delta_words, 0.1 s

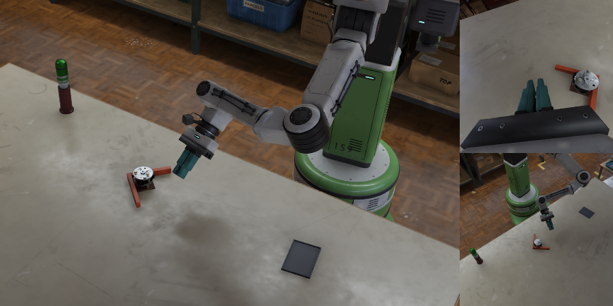R -78 1236 1437, -51 65 -56, -75 0 67, 8. Base. Camera 1349, 3 63 78, 100 -5 0

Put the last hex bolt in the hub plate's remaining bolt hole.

R left 29 down 1 away 21 tipnear 10 cw 5 tipleft 9 close 8 B500500500
